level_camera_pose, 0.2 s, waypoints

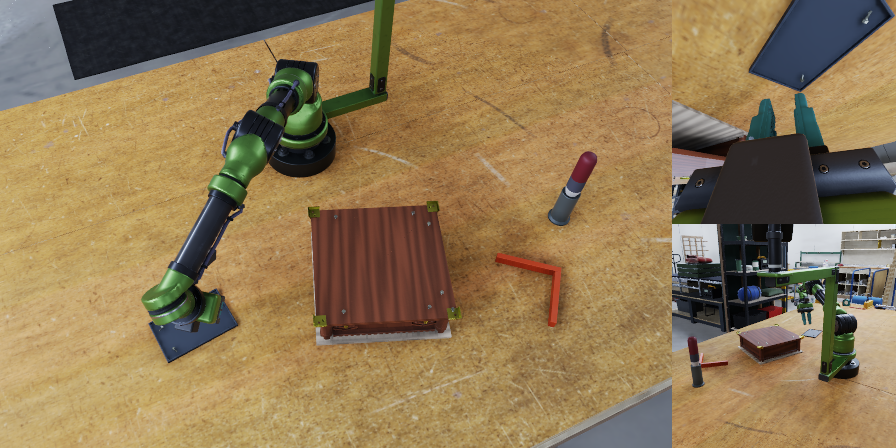R -228 1015 537, 10 89 44, -97 -1 22, 25. Camera 1097, 1 81 58, 100 -1 0
R443754384510589544403499522025

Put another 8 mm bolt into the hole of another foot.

R431757383516593533411500545025
